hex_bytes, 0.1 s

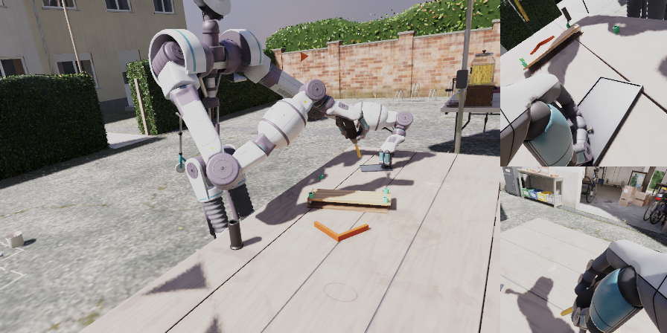R 377 325 1288, 22 92 34, 89 -5 -46, 22, tips 23 37 153, 34 77 154, 8 81 153. L 629 590 1587, -8 100 0, 67 5 74, 0, tips 25 -50 132, 28 -67 135, 9 -56 79. Base. Camera 1352, -3 31 95, 99 11 0

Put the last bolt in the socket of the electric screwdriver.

800800800800800800F0F800800800800800800800800800800800800800800800FFF800800800800800800800800800800800800
